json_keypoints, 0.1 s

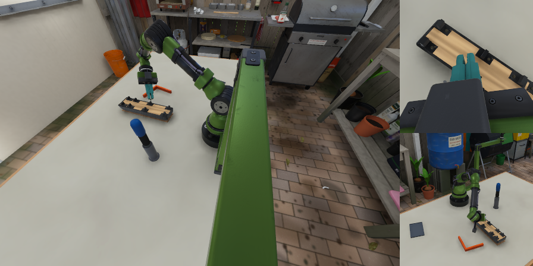R 390 -95 99, -31 69 -66, 78 58 24, 5. Camera -3 427 540, 14 -60 -78, -97 -23 0
{"arm": {"points": [426.6, -177.3, 178.4, 380.2, -101.9, 96.5, 399.7, -87.6, 102.5]}}

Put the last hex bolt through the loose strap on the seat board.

{"arm": {"points": [437.4, -158.8, 204.0, 404.0, -100.2, 104.3, 416.9, -86.2, 110.2]}}
